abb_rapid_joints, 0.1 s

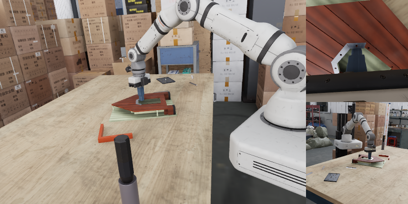R joints 0 56 70 0 54 -1, 734 -1 50, 0 0 -100, 2 -100 0, 0. Torso joints 455. Base. Camera -86 729 427, 67 -66 -34, -72 -69 -8
MoveAbsJ [0.1,55.7,70.1,-0.2,54.1,-1.1], vmax, fine, tool0;
g_MoveTo 0.0;
Set_torso [455.0];
Set_base [0.0,0.0,0.0];

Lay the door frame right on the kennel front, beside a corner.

MoveAbsJ [0.0,55.2,70.7,-0.2,54.1,-1.0], vmax, fine, tool0;
